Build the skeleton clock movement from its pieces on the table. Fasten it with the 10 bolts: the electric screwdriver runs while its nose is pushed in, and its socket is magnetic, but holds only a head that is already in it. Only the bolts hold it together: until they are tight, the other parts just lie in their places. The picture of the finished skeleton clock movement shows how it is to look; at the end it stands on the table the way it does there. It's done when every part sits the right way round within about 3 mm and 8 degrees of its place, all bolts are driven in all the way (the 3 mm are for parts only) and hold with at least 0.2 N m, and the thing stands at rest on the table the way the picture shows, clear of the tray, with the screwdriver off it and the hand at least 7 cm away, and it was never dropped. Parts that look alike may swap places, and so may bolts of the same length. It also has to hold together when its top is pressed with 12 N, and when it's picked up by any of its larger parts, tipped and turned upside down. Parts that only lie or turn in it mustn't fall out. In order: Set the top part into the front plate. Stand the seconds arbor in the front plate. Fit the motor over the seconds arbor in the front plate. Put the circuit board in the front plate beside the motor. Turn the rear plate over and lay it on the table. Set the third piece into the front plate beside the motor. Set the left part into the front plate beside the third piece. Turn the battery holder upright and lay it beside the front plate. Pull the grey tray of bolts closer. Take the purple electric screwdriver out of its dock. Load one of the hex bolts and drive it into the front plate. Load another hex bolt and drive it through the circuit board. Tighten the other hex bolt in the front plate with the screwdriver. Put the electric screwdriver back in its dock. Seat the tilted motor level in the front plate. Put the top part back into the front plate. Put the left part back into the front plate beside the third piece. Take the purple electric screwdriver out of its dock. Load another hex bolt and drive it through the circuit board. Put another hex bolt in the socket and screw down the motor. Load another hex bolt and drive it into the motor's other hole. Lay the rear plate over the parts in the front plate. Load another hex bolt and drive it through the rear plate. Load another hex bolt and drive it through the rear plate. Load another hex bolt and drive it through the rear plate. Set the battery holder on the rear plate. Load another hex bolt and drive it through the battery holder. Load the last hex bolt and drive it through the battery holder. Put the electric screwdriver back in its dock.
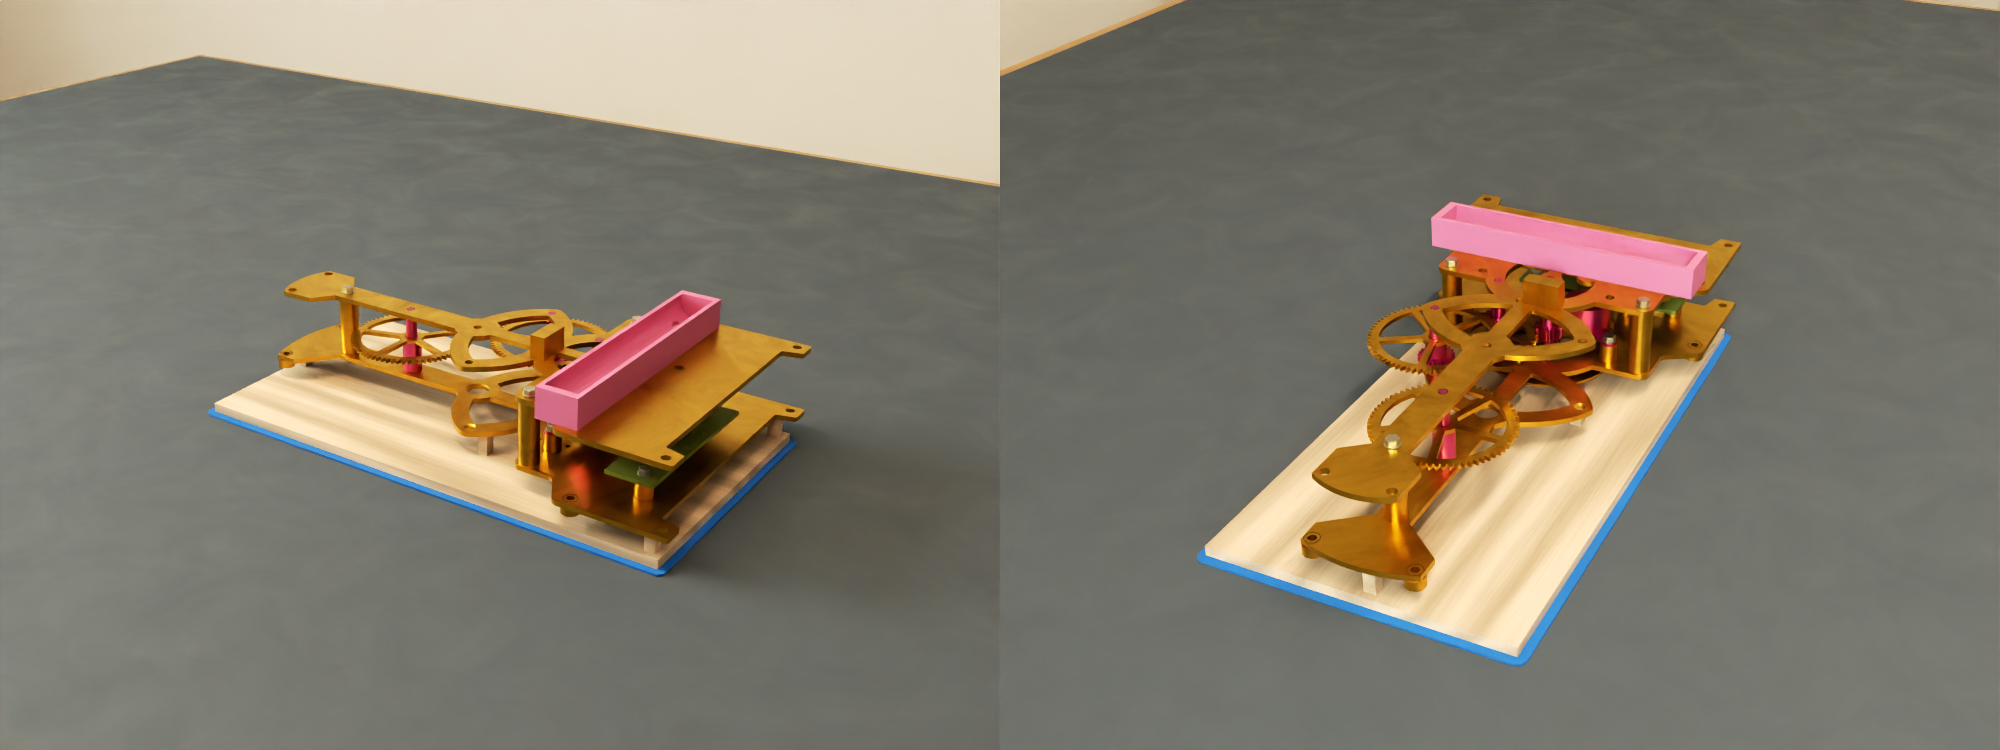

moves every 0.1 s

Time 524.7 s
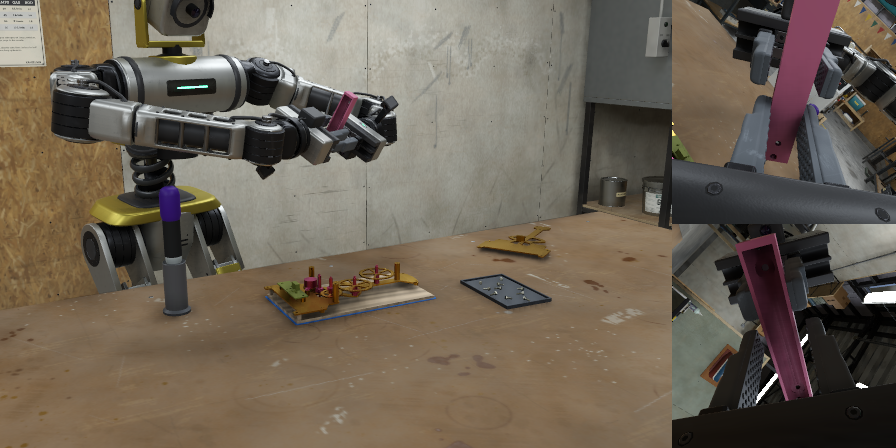C514 R500538569551499586425450544031e401527524 L495545568449500414426450545021e522546688

hold
hold
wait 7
L500500500500500500520
hold
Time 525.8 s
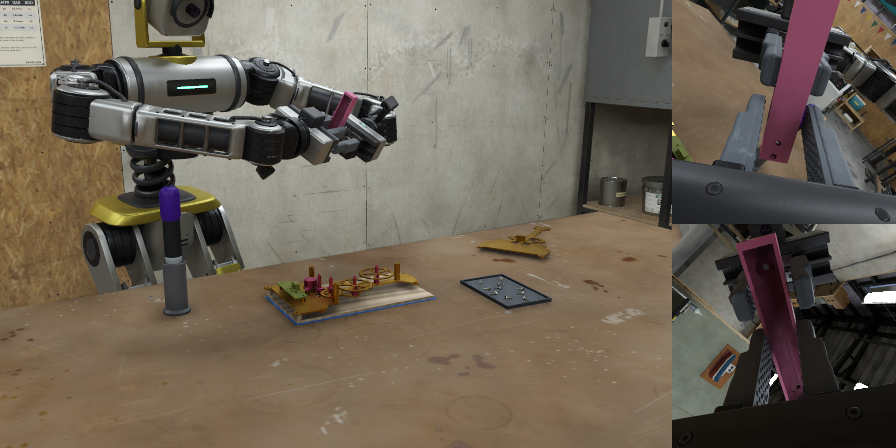C514 R500538569551499586425450544021e401527524 L495545568449500414426450544030e522546688

hold
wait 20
R497501497499500499500 L501500502
R491504488496499496500 L504500506501500500500
R487507485490498493500 L506500510
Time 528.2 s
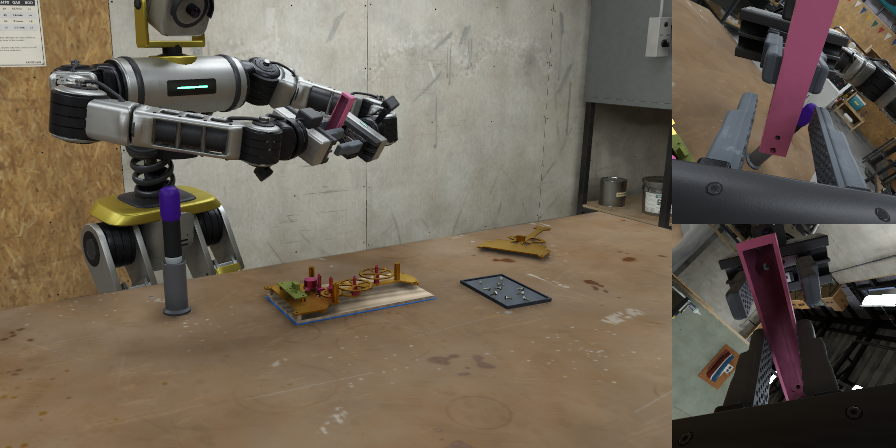C514 R498539566551500586424453545021e399527523 L496545569449501414426450544041e522545689

R489512494484497489500 L507500512e498492512
R493516504479495485500 L508500512501499499500
R495518507477495484500 L509500512502498499500
R495518506476495484500 L509501513503498499500
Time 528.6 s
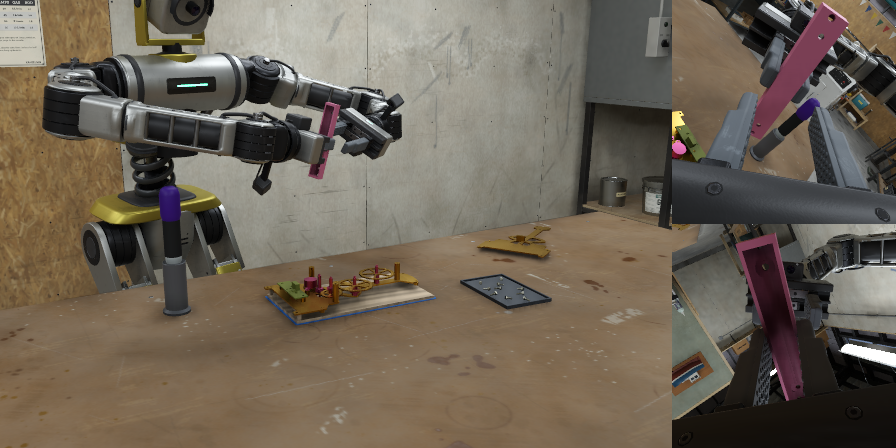C514 R495545566547515587414483549021e398526522 L499545575450503413424450542041e521542694

R495517505476495484500 L510500514506497498500
R495517506477495484500 L510499515508496497500
R494518507477494484500 L510499516508496496500
R494518507477492484500 L509499516509496496500
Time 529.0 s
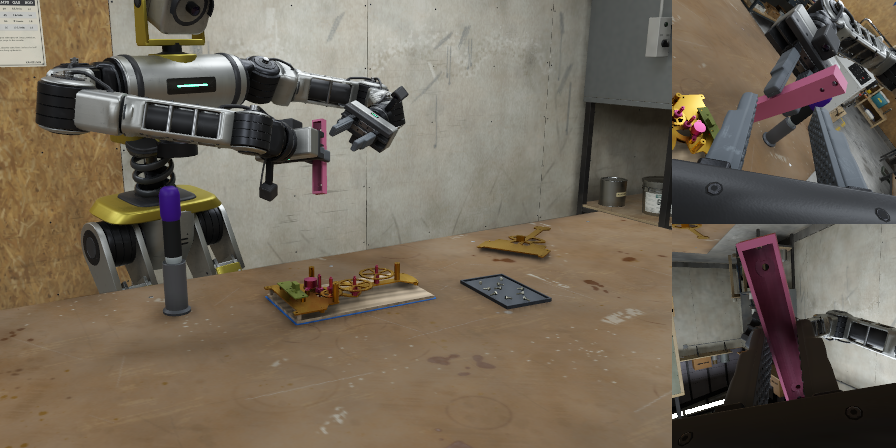C514 R492553569546534582411522541021e395523522 L504545581455513412420449533041e520534701

R494518506478489485500 L509499515510496496500
R494518505479487487500 L509499514510495496500
R494518506479486487500 L508499514511495495500
R495517507478486487500 L508499514512495495500
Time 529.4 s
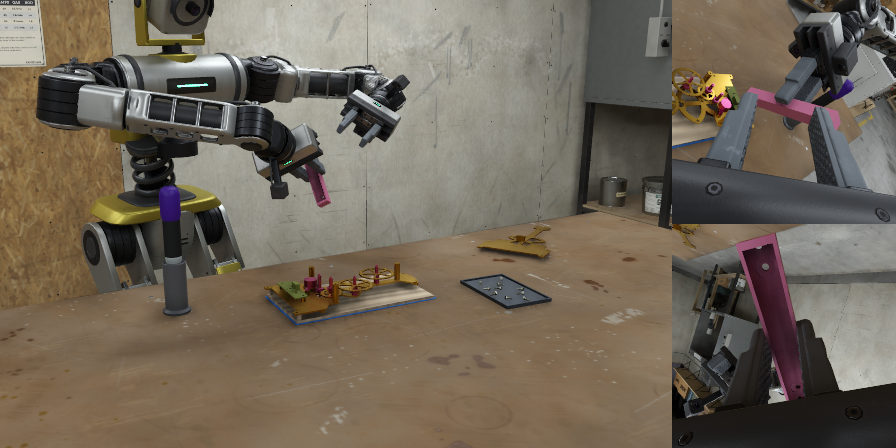C514 R490561571541550576414550513021e396522522 L507545588463530412415451519041e518527707

R495516506478486487500 L508499514512495495500
R494516505479486488500e503488502 L509500513512494495500
R494517504480485488500 L509500513512494495500e496493506
R494517504480484488500 L510499513511494495500
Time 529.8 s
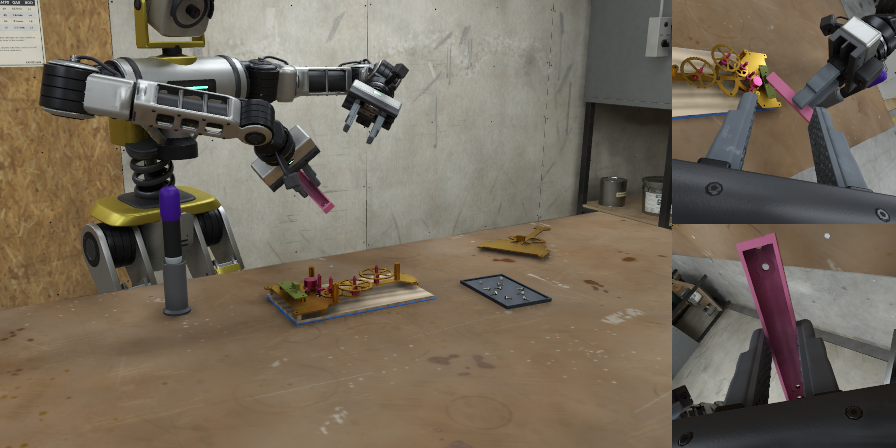C514 R487568574536566566427564476021e398517523 L511544594473548416411455503041e516524711

R494516505480482490500 L509498514511494495500
R493517505481480492500 L508500514512493495500
R494515505482479493500 L509499514512493495500
R494516506482479493500 L509499514511494495500
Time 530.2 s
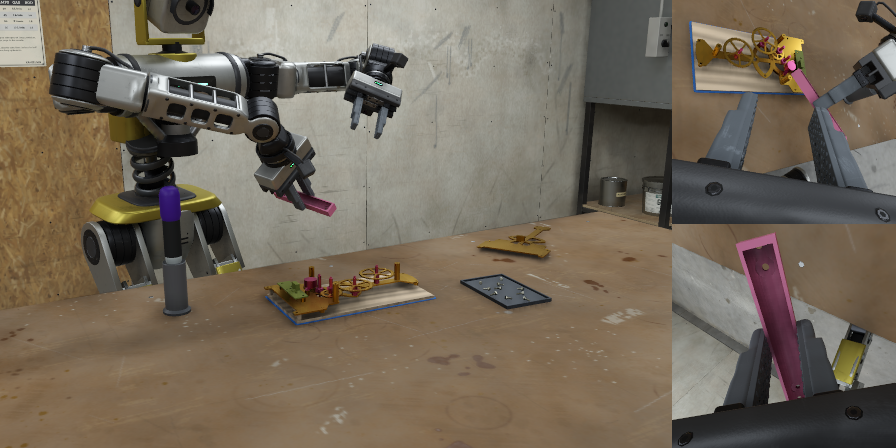C514 R485575576529579555449561439021e402514525 L515544600485563424408463487041e515522712

R494516505482478493500 L509499514511494495500
R494515504483478493500 L509499514511494495500
R494515503483478494500 L508498513511494494500
R494516503483478495500 L507498513511494494500
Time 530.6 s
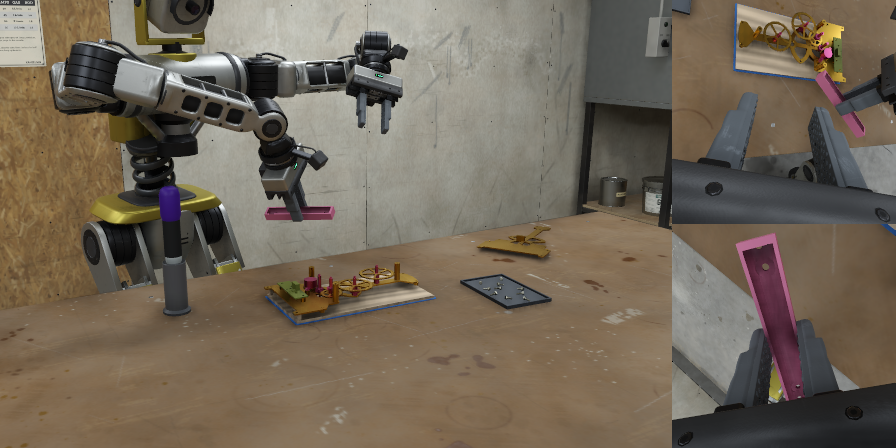C514 R482582578521589540479545413021e407511527 L519543606498575434407474473041e515521711

R494516504485477497500 L507498513510494495500
R493516505486476498500 L507498512509494496500
R494515505486475500500 L507498511508495496500
R493515505487474501500 L507499510508495496500
